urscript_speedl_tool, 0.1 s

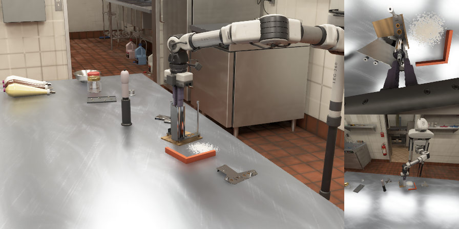R 20 486 1688, -1 100 0, 65 0 -76, 12. Base. Camera 648, 0 30 95, 100 1 0

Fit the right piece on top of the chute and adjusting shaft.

speedl(in_tool([0.000, 0.000, 0.000, 0.00, 0.00, 0.00]), a=5)
rq_move(255)
set_base([0.000, 0.000, 0.00])
